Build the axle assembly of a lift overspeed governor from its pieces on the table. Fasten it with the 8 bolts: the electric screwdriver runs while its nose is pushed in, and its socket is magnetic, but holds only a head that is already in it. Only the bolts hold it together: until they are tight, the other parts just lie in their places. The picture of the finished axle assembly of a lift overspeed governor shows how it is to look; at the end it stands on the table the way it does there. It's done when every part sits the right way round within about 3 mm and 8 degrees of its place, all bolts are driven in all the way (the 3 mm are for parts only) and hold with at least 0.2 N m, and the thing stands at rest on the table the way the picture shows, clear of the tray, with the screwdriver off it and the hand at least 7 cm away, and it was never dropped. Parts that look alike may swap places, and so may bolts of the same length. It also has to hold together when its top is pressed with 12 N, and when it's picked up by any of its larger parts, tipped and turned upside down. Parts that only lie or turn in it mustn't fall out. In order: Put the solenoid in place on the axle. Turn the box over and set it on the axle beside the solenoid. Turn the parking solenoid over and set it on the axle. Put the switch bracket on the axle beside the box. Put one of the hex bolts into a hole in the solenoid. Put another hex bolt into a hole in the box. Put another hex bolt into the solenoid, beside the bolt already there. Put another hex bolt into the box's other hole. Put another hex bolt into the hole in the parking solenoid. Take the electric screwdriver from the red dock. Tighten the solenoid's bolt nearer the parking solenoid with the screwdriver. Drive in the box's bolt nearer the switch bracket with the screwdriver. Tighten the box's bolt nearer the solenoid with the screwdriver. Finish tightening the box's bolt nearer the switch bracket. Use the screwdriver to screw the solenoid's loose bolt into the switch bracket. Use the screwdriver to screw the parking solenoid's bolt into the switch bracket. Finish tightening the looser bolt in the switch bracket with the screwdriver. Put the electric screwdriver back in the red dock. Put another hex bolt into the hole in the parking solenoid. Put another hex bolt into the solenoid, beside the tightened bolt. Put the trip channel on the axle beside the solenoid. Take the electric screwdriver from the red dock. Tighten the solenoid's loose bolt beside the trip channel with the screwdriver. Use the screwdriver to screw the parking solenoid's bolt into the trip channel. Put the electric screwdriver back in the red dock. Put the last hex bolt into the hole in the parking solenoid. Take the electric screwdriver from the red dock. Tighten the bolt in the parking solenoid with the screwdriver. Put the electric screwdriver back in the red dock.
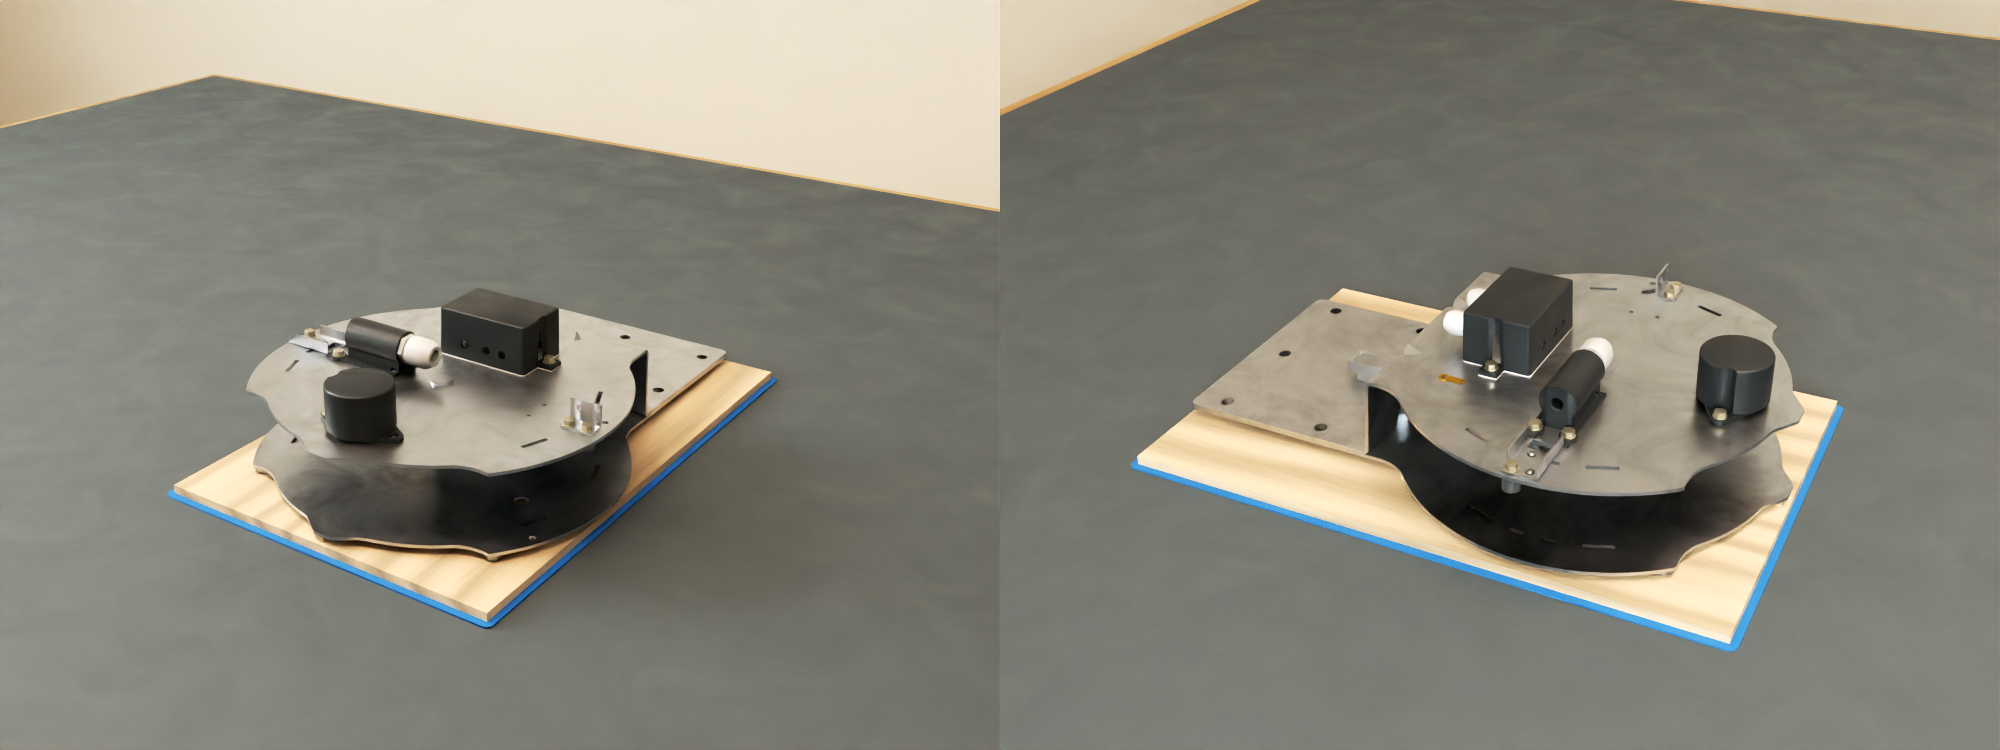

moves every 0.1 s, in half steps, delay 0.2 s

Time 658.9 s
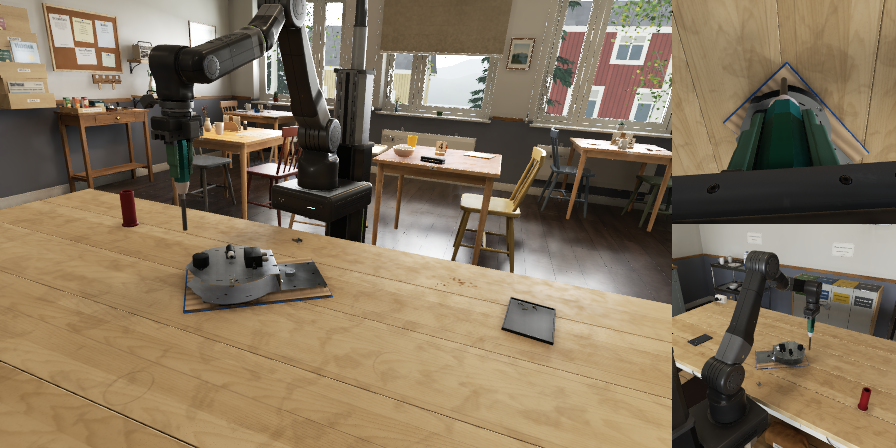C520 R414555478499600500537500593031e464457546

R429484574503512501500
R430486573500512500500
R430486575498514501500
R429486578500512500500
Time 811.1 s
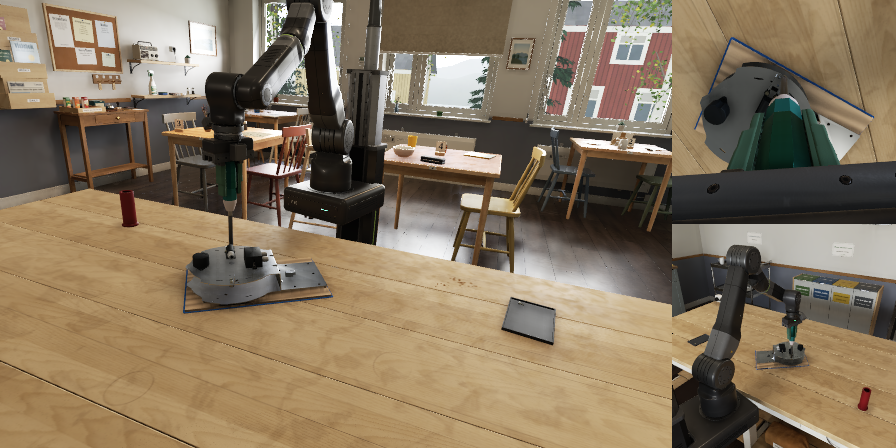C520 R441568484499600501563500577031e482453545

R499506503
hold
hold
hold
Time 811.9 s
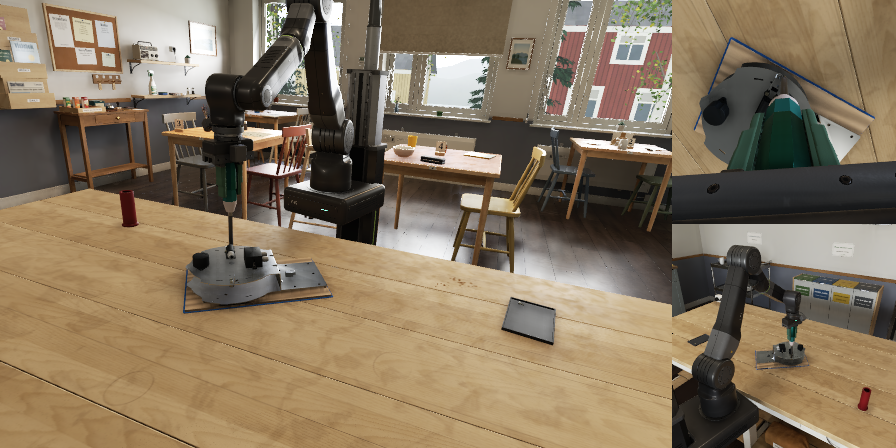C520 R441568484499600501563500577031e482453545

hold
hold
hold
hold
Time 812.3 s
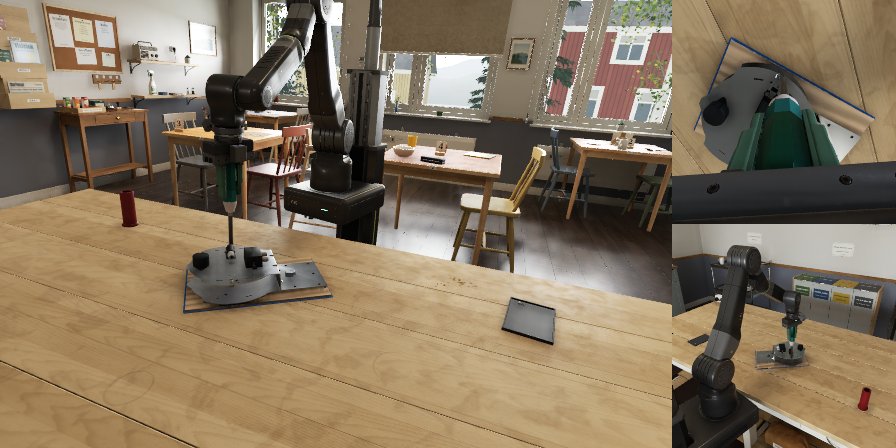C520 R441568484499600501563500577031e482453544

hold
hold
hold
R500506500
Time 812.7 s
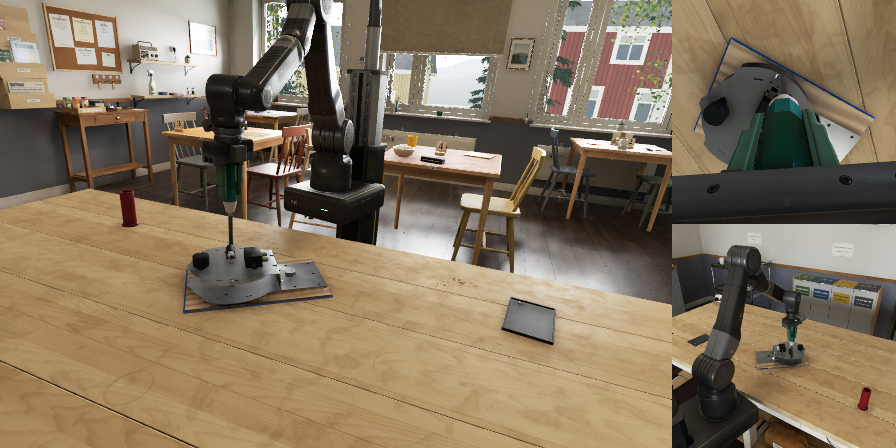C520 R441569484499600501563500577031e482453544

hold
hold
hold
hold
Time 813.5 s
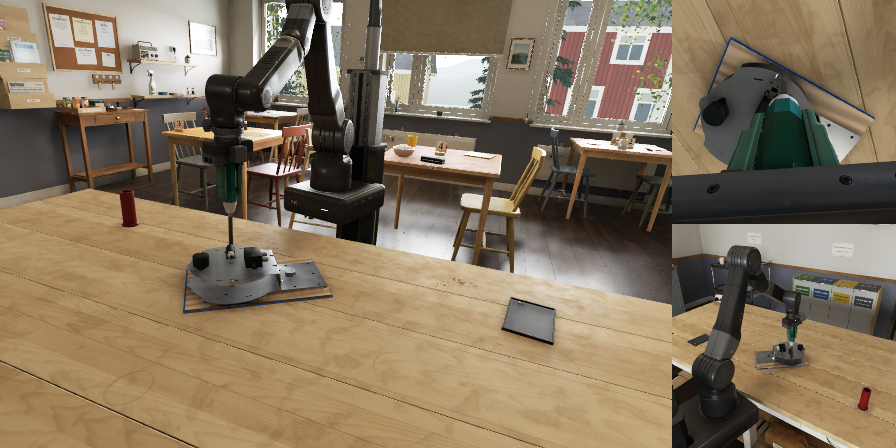C520 R441569483499600502563499577031e482453544

hold
hold
hold
hold
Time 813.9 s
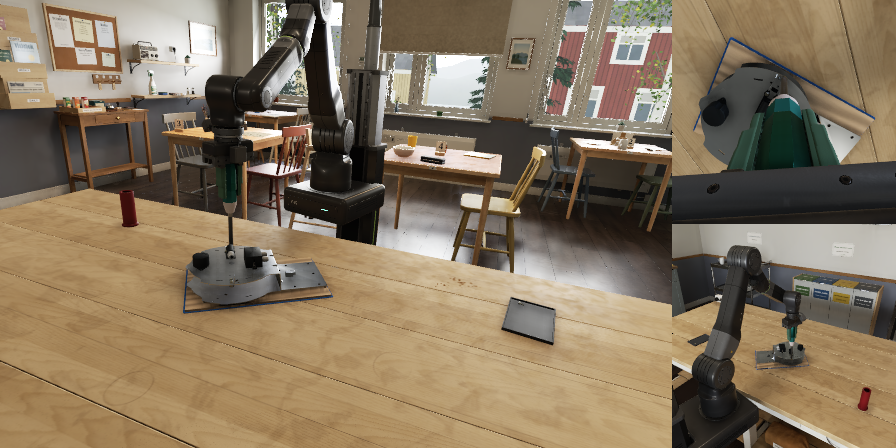C520 R441569484499600502563500577031e482453544

hold
hold
hold
hold
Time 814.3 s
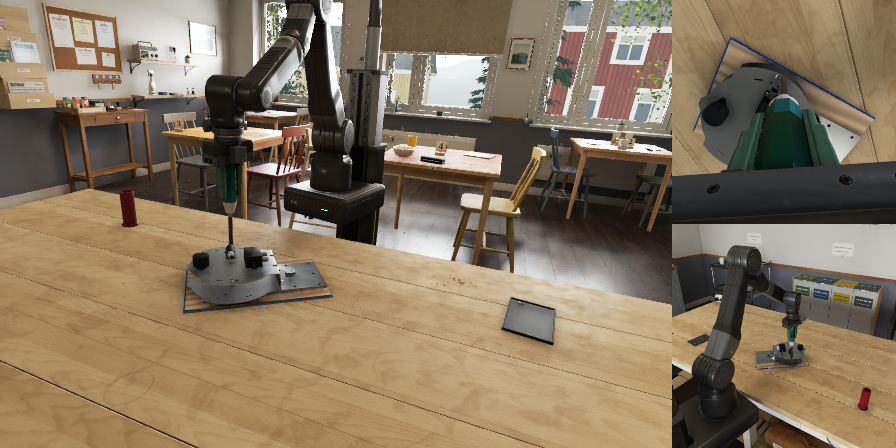C520 R441569484499600502563500577031e482453544

R501506502
hold
hold
hold
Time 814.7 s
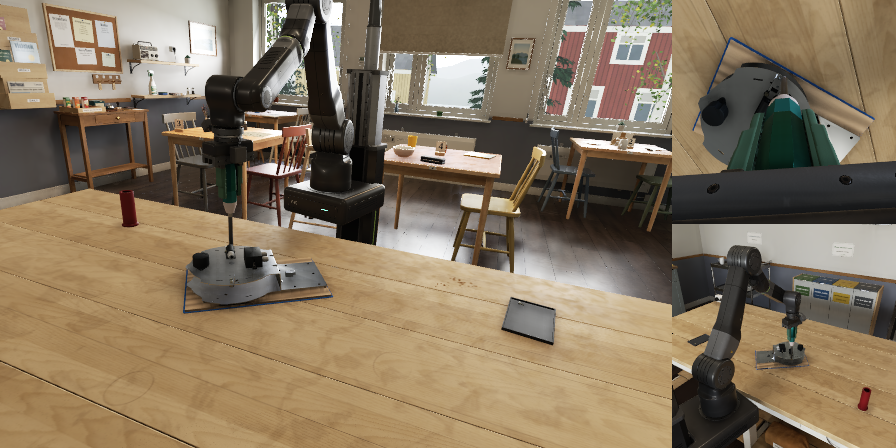C520 R441569484499600502563500578031e482453544

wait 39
R500502500
R500498500
R497492504
R493486508
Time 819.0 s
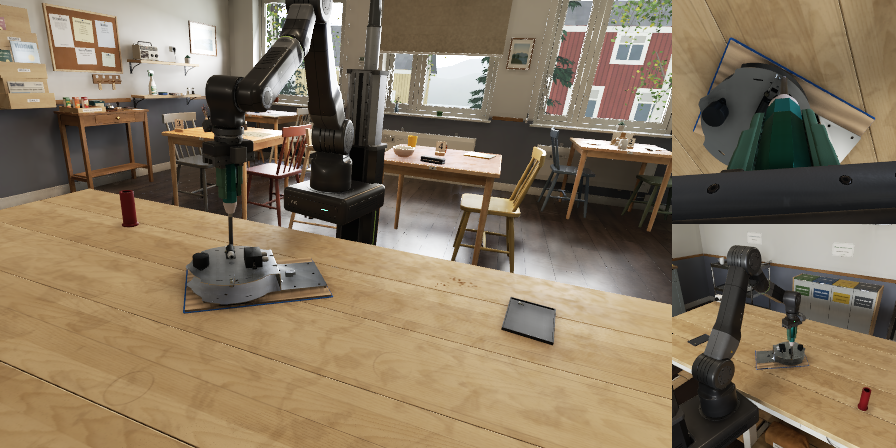C520 R441569484499600502563500577031e482453544

R482480517
R467472527501504502500
R451474536502508503500
R437478544500512500500
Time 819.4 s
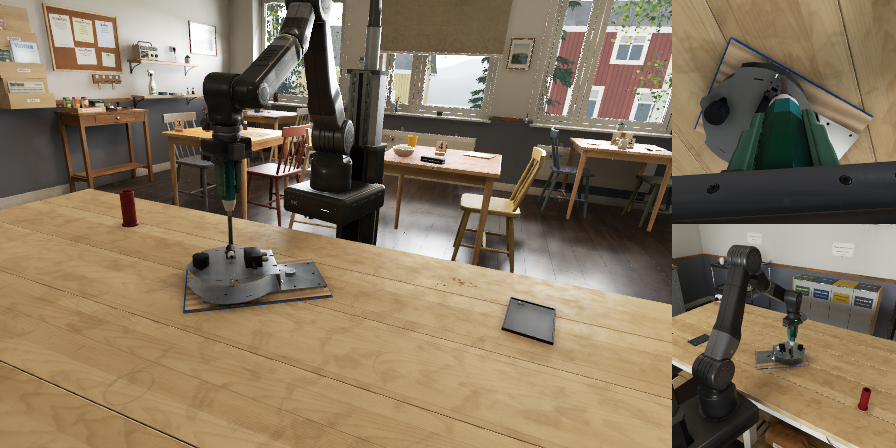C520 R440567485500600501563499577031e481452546

R425480551500512500500
R417480557500512500500
R416482558500514500500
R417482557500514500500
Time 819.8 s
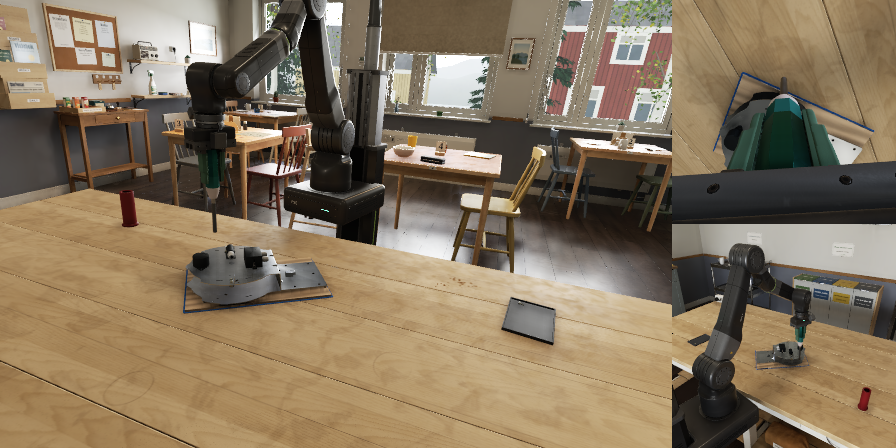C520 R427562494499600501569500572031e477451551

R417484557501512502500
R417482557501512502500
R417480557498512501500
R416480558500512500500
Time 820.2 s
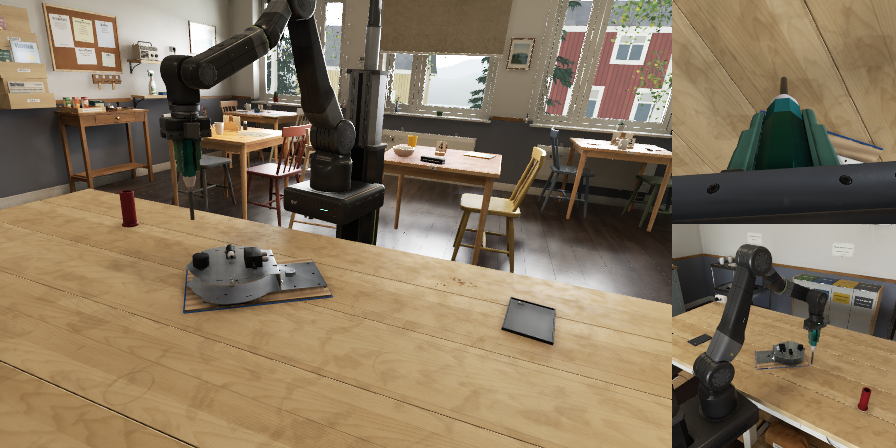C520 R408559506500600502576499565031e469451556

R414482559501514502500
R416482558501514502500
R417480560500512500500
R418482559500512500500
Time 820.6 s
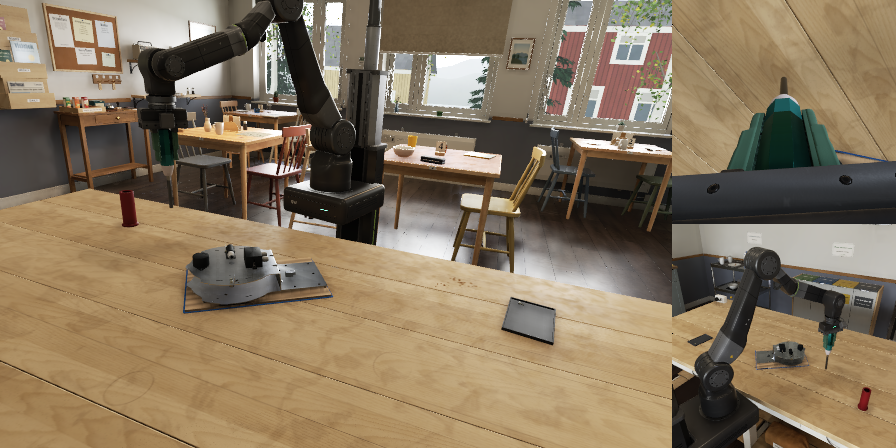C520 R390556518500600501582499558031e460453560

R417482557500512500500
R419482556501514502500
R419482556501514502500
R424484556500512500500
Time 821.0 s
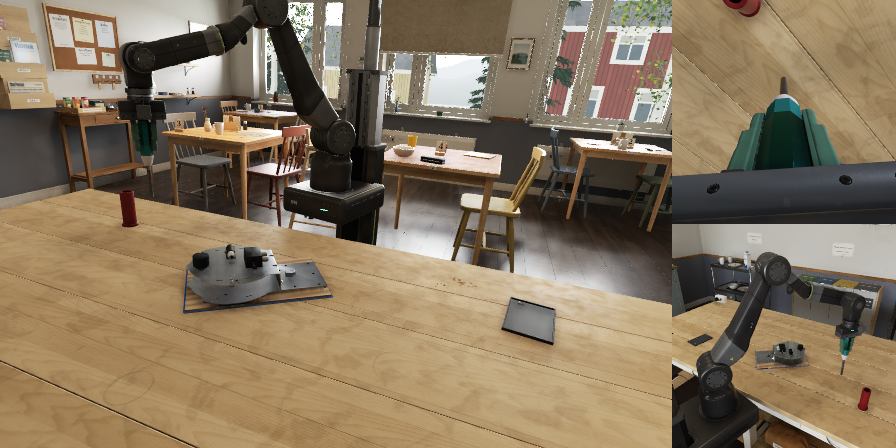C520 R372552531500600501587499550031e450456563

R430488551498512501500
R439492543499512503500
R454496532501508502500
R468498525500504500500
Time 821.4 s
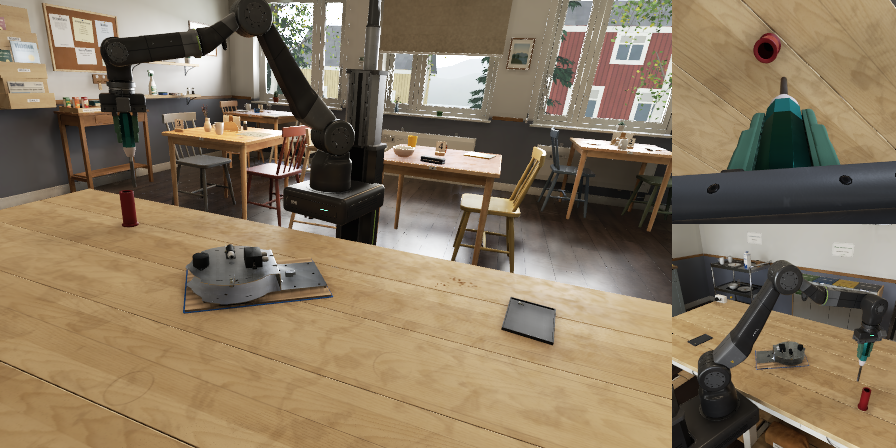C520 R354550543501600501591499541031e439462567

R483500514
R494504506
R500500500501500502500
hold
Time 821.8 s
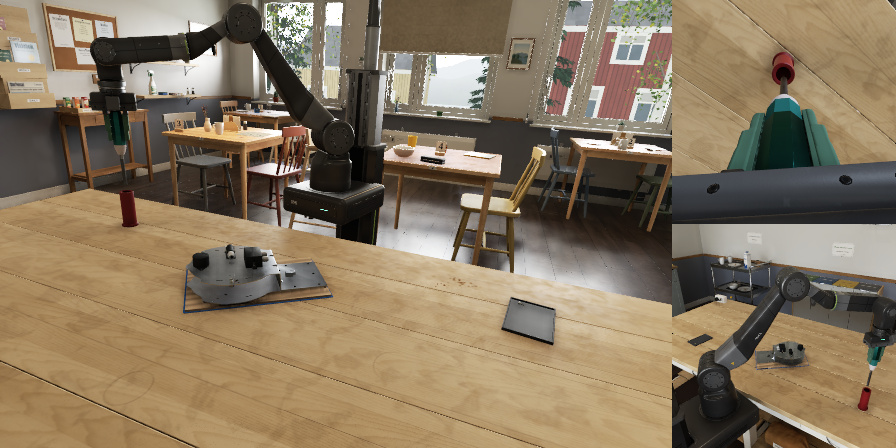C520 R346550548500600501593499537031e433466568

hold
hold
R503496501
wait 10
R503498501
R503502501
R504508503
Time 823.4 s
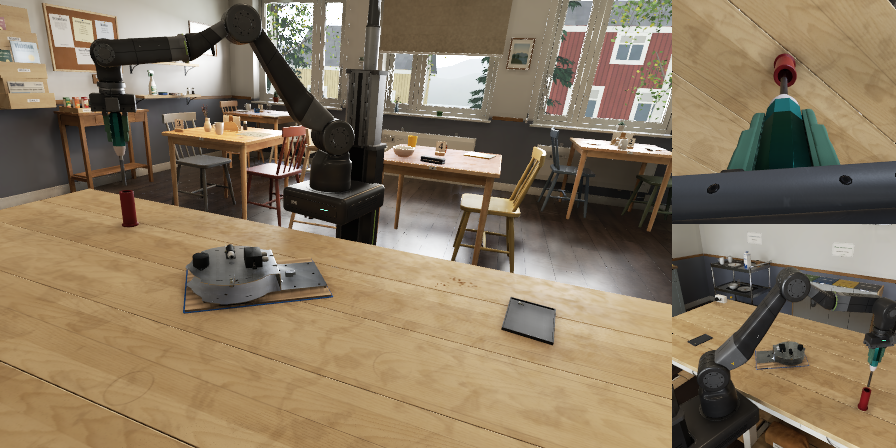C520 R346551548500600501593500537031e433467568

R504518503
R503530501
R503546501
R503558501
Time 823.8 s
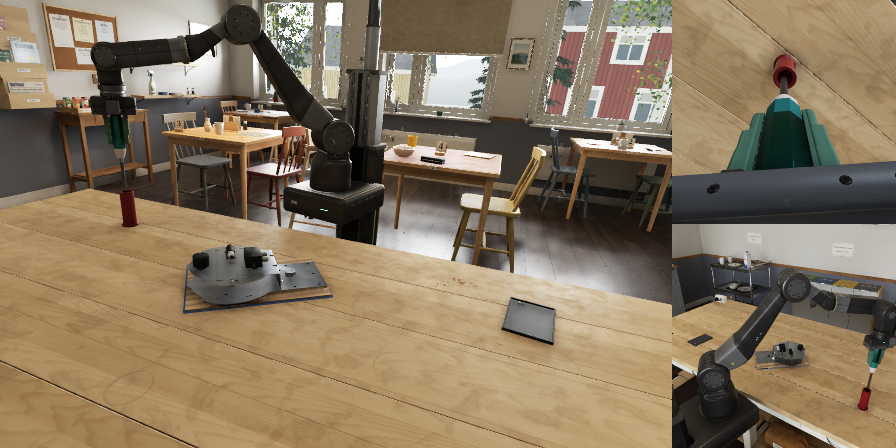C520 R346553549500600501593500537031e433467568

R504562503
R505562502
R504558500
R503548501
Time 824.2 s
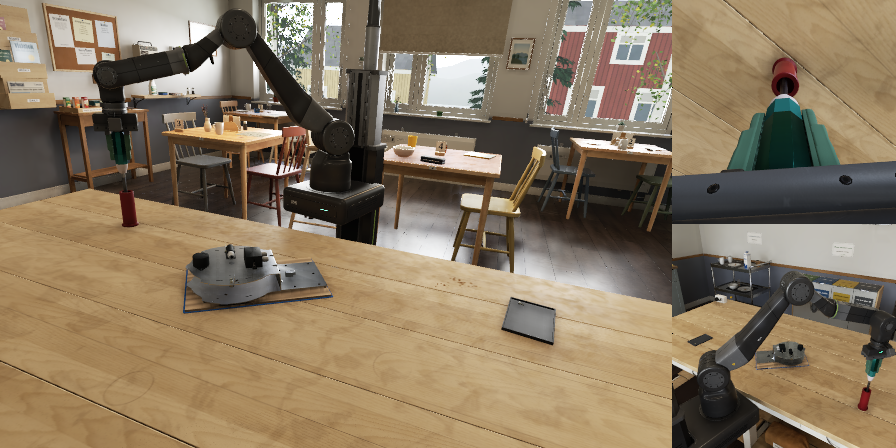C520 R346566549500600501593500537031e429471567

R503532501
R503520501
R503506501
hold
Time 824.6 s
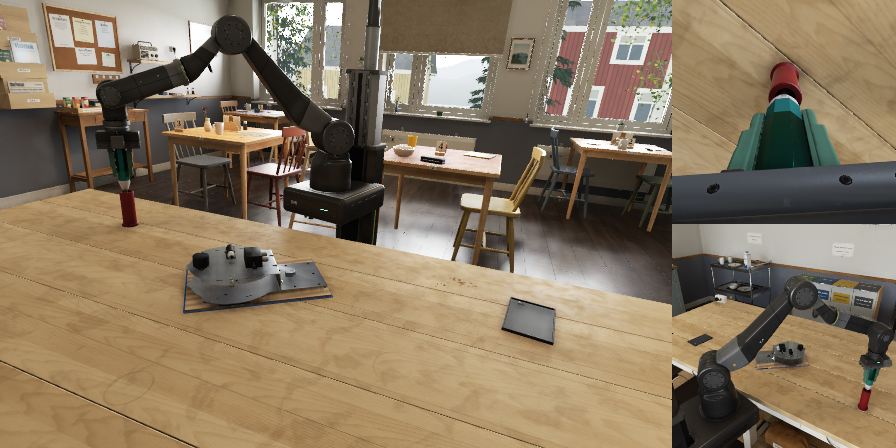C520 R346577549500600501593500537031e426475565

hold
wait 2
R503498501
R503502501
R504504500
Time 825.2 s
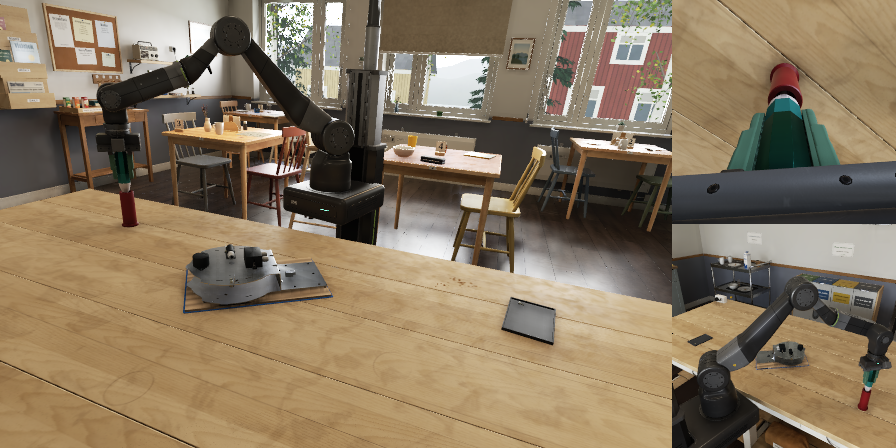C520 R346578549500600501593500537031e426475565

R503506498
R502506499
R502506499
R502506499
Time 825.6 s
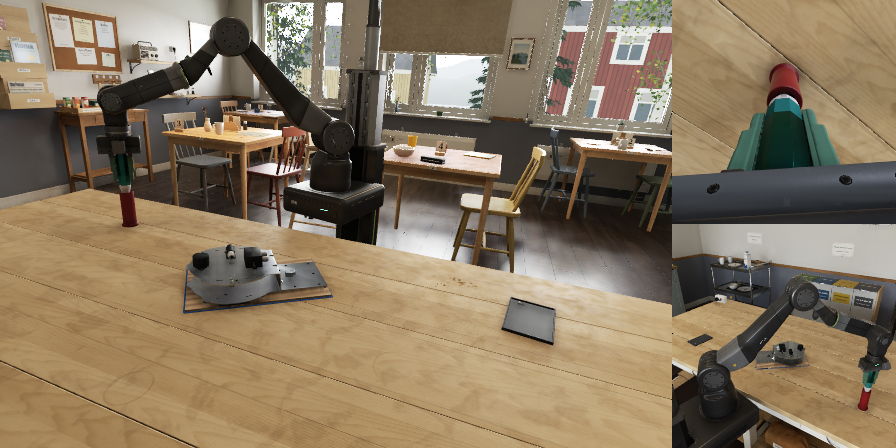C520 R346580549500600501593499537031e425476565

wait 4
R501500497498500501521
R501502497
hold
hold
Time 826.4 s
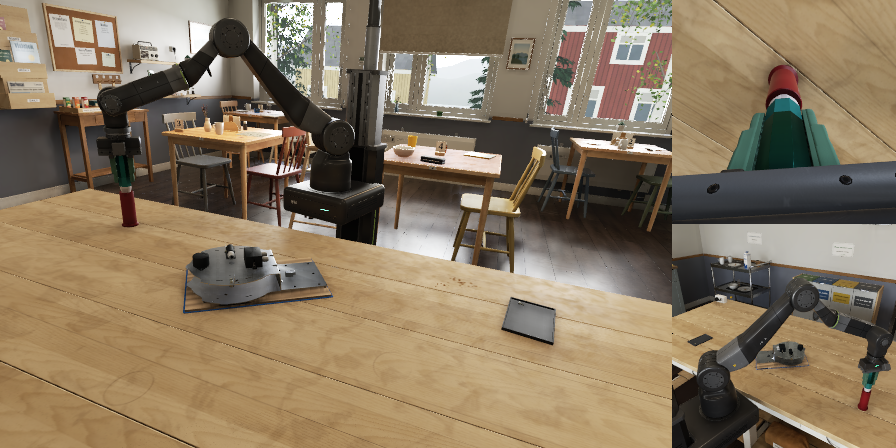C520 R346581549500600502593499537031e425476564

hold
hold
hold
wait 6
R503498501
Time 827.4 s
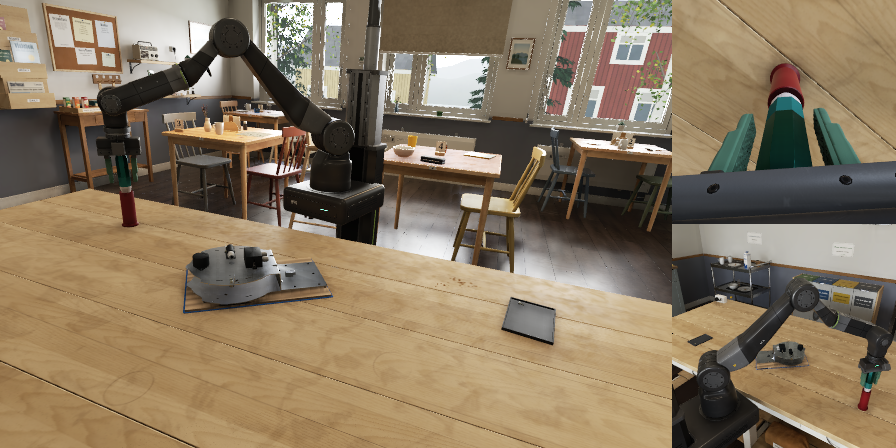C520 R346581548500600501593500537052e425476565

R503492501
R503482501
R505470502
R505456502
R503446501
R503436501
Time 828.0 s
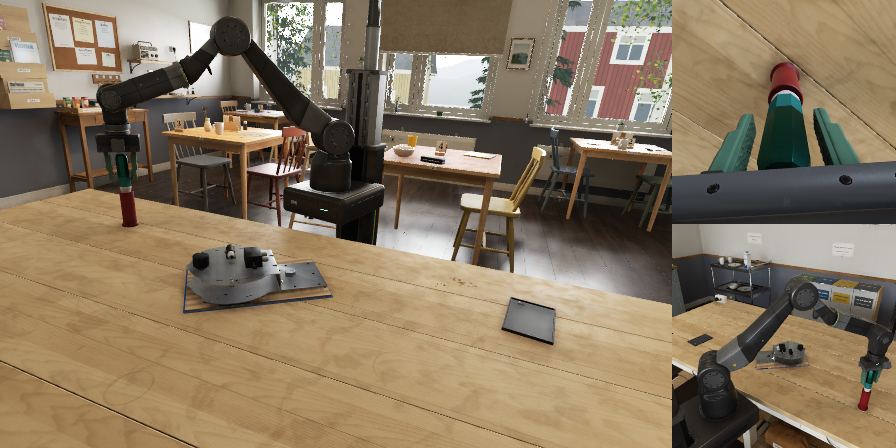C520 R346578549500600501593500537052e426475565

R503432501
R503434501
R503446501
R503462501
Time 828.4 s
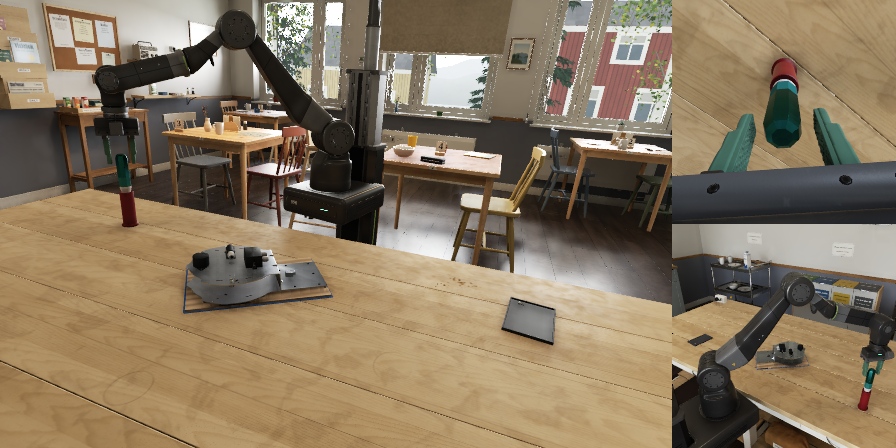C520 R346565549500600501593500537052e430470567

R504474500
hold
hold
R503498501
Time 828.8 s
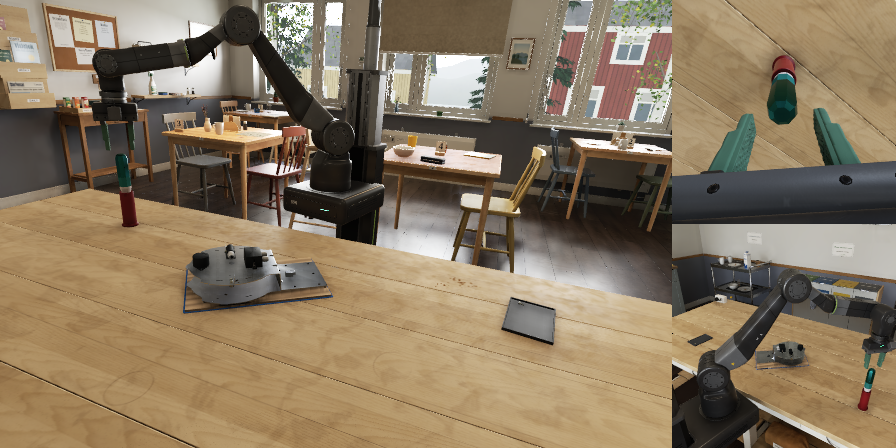C520 R346556549500600501593500537052e432468568

hold
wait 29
R508498498
R516496496502502499491
R532492491502506499500
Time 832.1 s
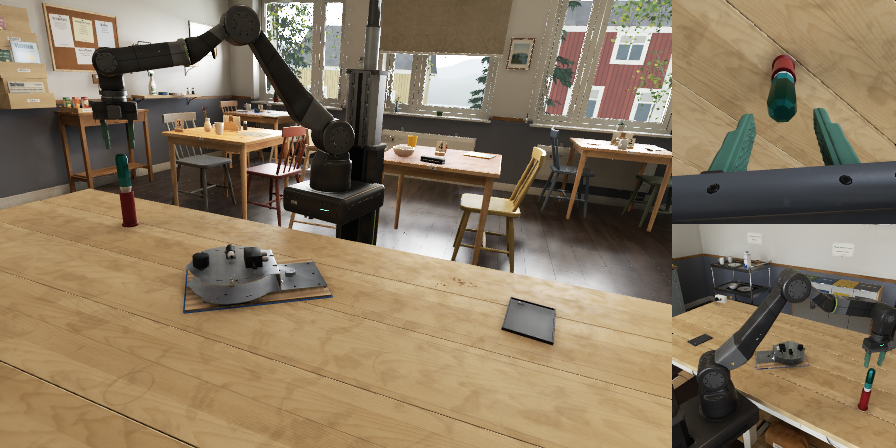C520 R346556549500600501593500537052e432468568

R548492487503510496479
R566490479504514495500
R583492472507520492482
R595494470509524491500
